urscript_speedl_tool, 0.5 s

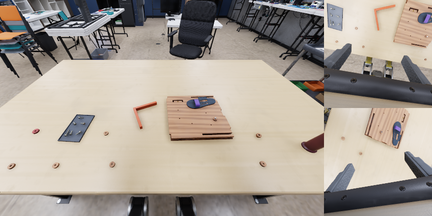R 439 130 236, -44 87 25, -50 -46 73, 110. L -107 46 327, 0 100 0, 100 0 0, 110. Base. Head 0 47. Camera 1224, 0 73 68, 100 0 0

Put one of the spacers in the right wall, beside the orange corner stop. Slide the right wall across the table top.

speedl(in_tool([0.011, 0.170, 0.236, 0.16, 0.30, 0.30]), a=5) # right
rq_move(0) # right
speedl(in_tool([0.000, 0.000, 0.000, 0.00, 0.00, 0.00]), a=5) # left
rq_move(0) # left
set_base([0.000, 0.000, 0.000])
set_head([0.00, 0.00])
